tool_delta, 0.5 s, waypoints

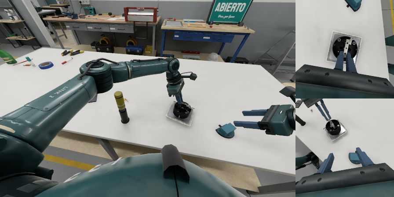R 378 355 240, -39 75 53, 80 -2 60, 70. L 177 419 396, 37 91 -17, -48 3 -88, 9. Base. Camera 524, 0 71 70, 100 0 0

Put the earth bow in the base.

R500500500500500500500 L498505505509500503491 B500500500
